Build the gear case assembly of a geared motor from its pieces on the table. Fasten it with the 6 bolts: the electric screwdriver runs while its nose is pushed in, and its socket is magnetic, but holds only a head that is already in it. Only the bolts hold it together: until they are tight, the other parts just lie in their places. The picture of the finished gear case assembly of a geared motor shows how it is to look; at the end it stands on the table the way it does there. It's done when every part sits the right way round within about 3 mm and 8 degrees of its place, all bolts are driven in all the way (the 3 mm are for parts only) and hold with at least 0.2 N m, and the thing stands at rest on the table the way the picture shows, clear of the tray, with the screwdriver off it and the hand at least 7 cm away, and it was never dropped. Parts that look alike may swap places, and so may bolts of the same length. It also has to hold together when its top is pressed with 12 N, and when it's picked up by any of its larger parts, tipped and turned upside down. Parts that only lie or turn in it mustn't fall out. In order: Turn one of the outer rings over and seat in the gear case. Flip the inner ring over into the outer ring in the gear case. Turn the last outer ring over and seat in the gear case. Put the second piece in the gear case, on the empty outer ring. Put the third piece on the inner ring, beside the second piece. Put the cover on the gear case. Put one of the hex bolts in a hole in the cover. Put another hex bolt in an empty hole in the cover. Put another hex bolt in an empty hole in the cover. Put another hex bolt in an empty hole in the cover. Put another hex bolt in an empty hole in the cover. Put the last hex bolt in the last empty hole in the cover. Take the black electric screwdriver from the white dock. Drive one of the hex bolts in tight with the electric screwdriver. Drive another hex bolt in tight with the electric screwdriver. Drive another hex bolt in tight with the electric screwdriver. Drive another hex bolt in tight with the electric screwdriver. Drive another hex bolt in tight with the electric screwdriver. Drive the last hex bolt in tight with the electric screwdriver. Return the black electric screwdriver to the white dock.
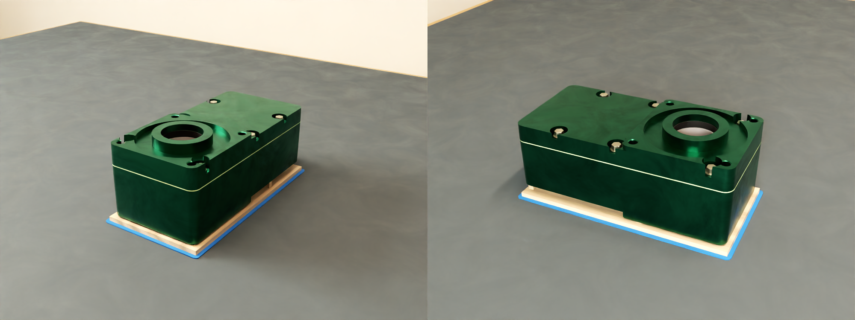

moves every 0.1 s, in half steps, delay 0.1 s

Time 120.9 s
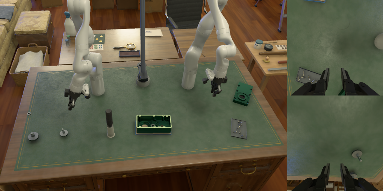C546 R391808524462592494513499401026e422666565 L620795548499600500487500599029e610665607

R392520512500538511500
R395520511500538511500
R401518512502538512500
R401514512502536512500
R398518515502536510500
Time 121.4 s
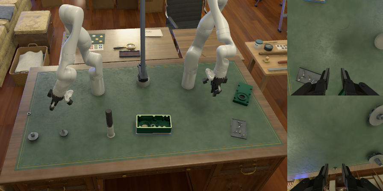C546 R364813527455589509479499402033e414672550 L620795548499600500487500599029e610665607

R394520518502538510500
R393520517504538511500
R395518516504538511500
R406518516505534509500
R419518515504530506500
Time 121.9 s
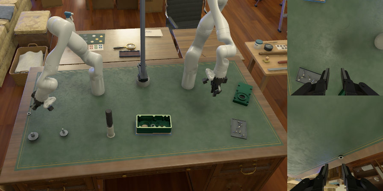C546 R337818532454584528447499415033e399683536 L620795548499600500487500599029e610665607

R439516511504526506500
R455518504504522506500
R468528499501512503500
R472538499
R483538499
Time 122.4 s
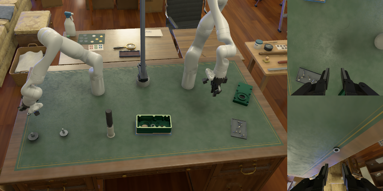C546 R323824534458582538432499427033e389693529 L620795548499600500487500599029e610665607

R495528496
R499514502
R501504498500500500500
hold
R501500498
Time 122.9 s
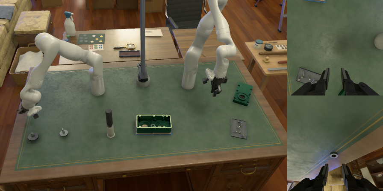C546 R322829533458582538432499427033e388696526 L620795548499600500487500599029e610665607

hold
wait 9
R502506501
R505516504
R507522505
R504520502
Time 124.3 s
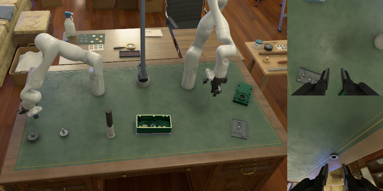C546 R323831534458582538432500427033e388697525 L620795548499600500487500599029e610665607

R502518496
R501516498
R498510499
hold
hold
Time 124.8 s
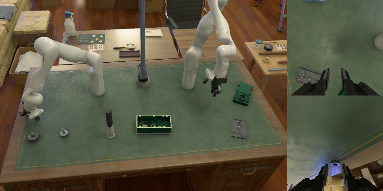C546 R323835533458582538432499427033e387700522 L620795548499600500487500599029e610665607

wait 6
R500502500
hold
R502504501
hold
hold
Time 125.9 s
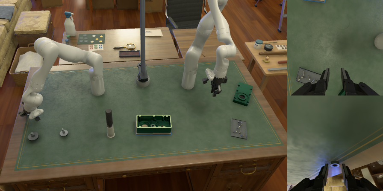C546 R323835533458582538432499427033e387700522 L620795548499600500487500599029e610665607

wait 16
R500498500
hold
hold
R500498500
hold
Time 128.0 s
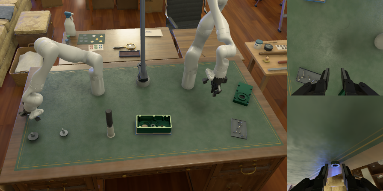C546 R323835533458582538432499427033e388700522 L620795548499600500487500599029e610665607

hold
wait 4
R500500500500500500484
hold
hold
hold
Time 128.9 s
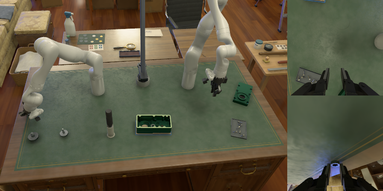C546 R323835533458582538432499427021e388700523 L620795548499600500487500599029e610665607

hold
hold
R499500502500500500495
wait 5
R501500498
hold
hold
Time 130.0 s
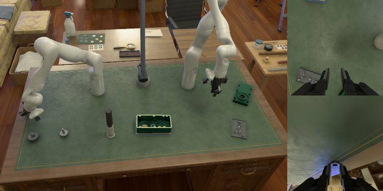C546 R323835533458582538432499427021e388700523 L620795548499600500487500599029e610665607

hold
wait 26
R500496500 L496498500
R502482501 L480490502504496500500
R506466501 L462480503511490500500
R518458495 L437464503519484502500
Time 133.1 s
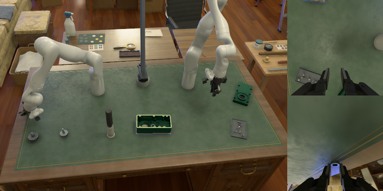C546 R323832533458582538432499427021e389697525 L617794548499600502485498599029e608664606

R528460490499500497500 L417452506524480506500
R538468484491496490500 L407448503527478507500
R547476483484494482500 L405448503529476508500
R566472478478492475500 L405446503528476510500
R585464469475492472500 L404444504528476512500
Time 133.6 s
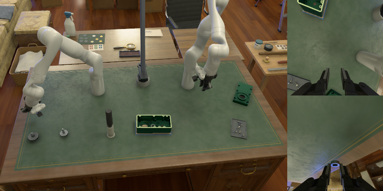C546 R333824530464588530435499424021e392685538 L596781549492597522467477591029e611666598

R591460465476492470500 L404446506527476514500
R591460465477492468500 L400448505529476515500
R591460465477492468500 L402448499528474516500
R594462464477492468500 L405450494528474516500
R596462470478492466500 L403460487527474518500e524524434
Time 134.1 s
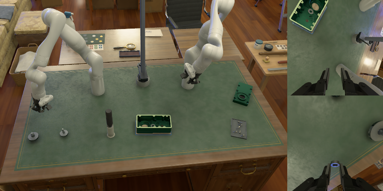C546 R356813521486599509441499420021e394674560 L571767549474588540452453574029e614669586

R598460475478492466500 L402472479526474520500
R600458480478492466500 L404476469525474522500
R601460483480490465500 L404476461523474523500
R601458483478490464500 L402480453522472525500
R603458484478492464500 L400488450520472524500
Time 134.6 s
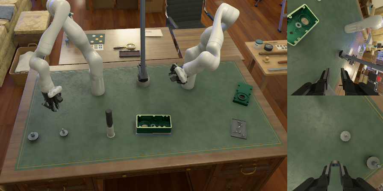C546 R382803516514599490447499415021e397669575 L546760542450572548448431550029e618676568

R600458486480492465500 L400500444518472525500
R595458491481490463500 L402506440518474525505
R595458491481490463500 L409508434517474527500
R597458492481492463500 L413506434515472526500
R602460501484492462500 L416506431513472525500
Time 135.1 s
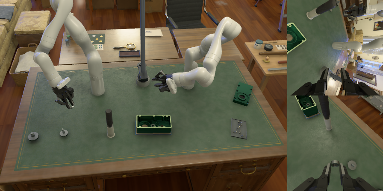C546 R408792513543587477454499411021e398668584 L521760527427551545456414527033e619688549

R604458510484492462500 L417508434512472527500
R606456513484490462500 L425512441510474526500
R602454511483490464500 L434512452509476526500
R598454510484492462500 L442508464505480519500
R598456510485492463500 L446510474504486511500
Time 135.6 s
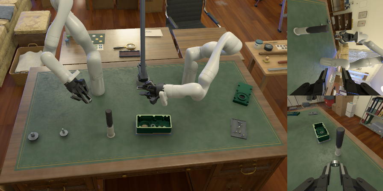C546 R434781515569567471461499408021e396668588 L502762512410529532472404510034e620701536

R592458509487492464500 L444508489
R585462511487492464500 L446514499
R570468509489492465500 L455510504499498502500
R559476504489494469500 L470508504
R557482499493496482500 L486504503
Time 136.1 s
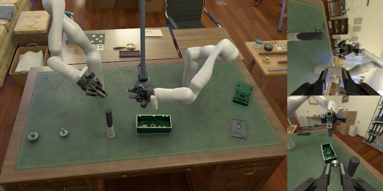C546 R456772518587540471468500405021e380676584 L489764511408526529475403508034e614704531

R558486497 L495502502
R561490494501500498500
R556494492
R543496490
R527496492
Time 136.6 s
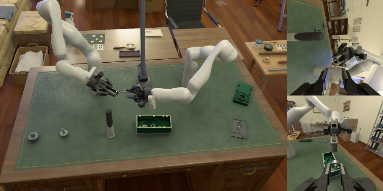C546 R470769516589534472470500405021e380676579 L487765511408526528475403508034e614704531

R512498497
hold
hold
hold
hold
hold
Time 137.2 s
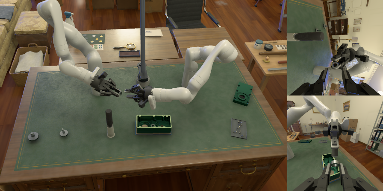C546 R473769516589534471469500405021e382675577 L488765511408526528475403508034e614704531

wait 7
L497500501
L483504504500502500500
L471506507
L468508508500502500500
L476506505
L476508509500502500500
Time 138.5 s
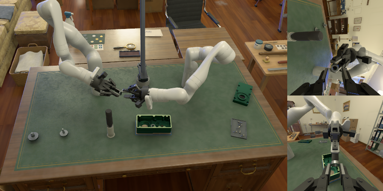C546 R473769516589534471469500405021e382675577 L482766512408526529476403508034e610706529

L482506507
L488504503
hold
hold
hold
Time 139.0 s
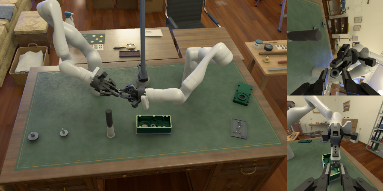C546 R473769516589534471469500405021e382675577 L479767514408526530476403508034e608707528

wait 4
L502500501
L503500499
L504498500
L503498499
hold
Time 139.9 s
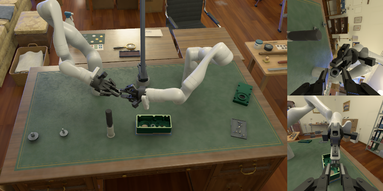C546 R473769516589534471469500405021e382675577 L480767513408526530476403508034e609707528

hold
hold
hold
hold
hold
hold
L500502500
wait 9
L500500500500500500484
hold
hold
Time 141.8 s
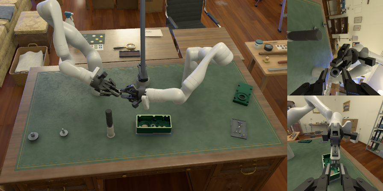C546 R473769516589534471469500405021e382675577 L480767513408526530476403508034e609707528

hold
hold
hold
L499502502500500500495
hold
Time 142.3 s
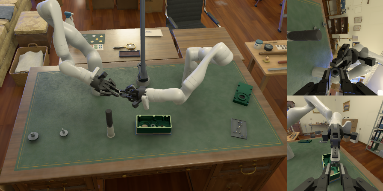C546 R473769516589534471469500405021e382675577 L479767513408526530476403508021e609707528

hold
L500500500
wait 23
R501500498500500500515
R501500498500500500512
hold
hold
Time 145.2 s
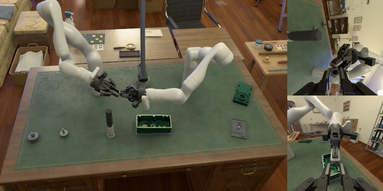C546 R473769515589534471469500405038e382676577 L480767514408526530476403508021e609707528

hold
hold
R495500502 L505498498
R482504507 L520494494
R463510510e478510516 L533488495
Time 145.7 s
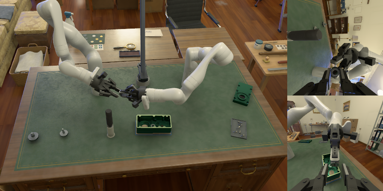C546 R472769516589534471469500405034e381676578 L481767513408526530476403508021e610706529

R449514513 L538478512499498493500
R443514510 L537466536497498488500
R453510504500498504500 L534454556494498480500
R463510495503500512500 L535450570493498475500
R472508490508500523500 L535442580491498474500
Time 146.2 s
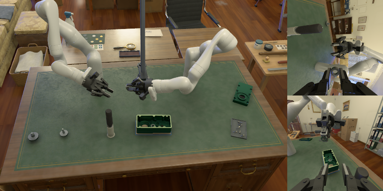C546 R460772518588537471469500405034e379676583 L491758523412538527463408511021e613688547

R473504486513500532500 L538440584491498474500
R470502483512498538500 L541442585490500472500
R468498478512498538500 L544450584491500470500
R466496472512500538500 L550466572491498466500
R466496472512500538500 L553488553492498464500
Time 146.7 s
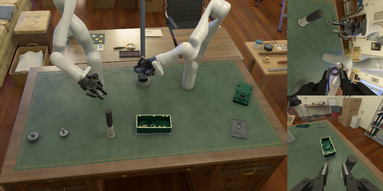C546 R452772513574562476469500405034e402667587 L500745543422559521443419516021e607669580

R467496475512500538500 L551512529492498464500
R467498475512500538500 L547536507491498466500
R469498476512500538500 L541560485492498464500
R467498475512500538500 L540578467492496464500
R467498475512498538500e509500480 L537588455493496466500
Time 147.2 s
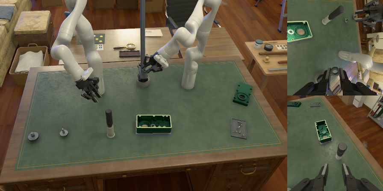C546 R444771507549585484469500405034e416664587 L513753546444582514421442520021e599664599

R466498472512498538500 L535594450491498470500
R465500474512500538500e502502464 L529598447490498472500
R465500474512500538500 L527598447492496473500
R466498477512500538500 L527594448492496473500
R470496478513500536500 L529592447492496473500
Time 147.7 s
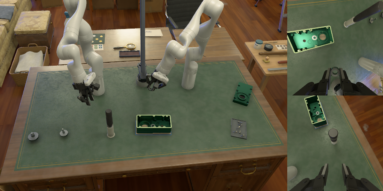C546 R434770500516599494469499405034e416665578 L522780532469595507407468519021e596669576

R477498483510500528500 L533590444490498472500
R483500488506500520500 L535588443490498472500
R491502496 L530584450491498470500
L525582458493496471500e441534444
L521574468495498476500
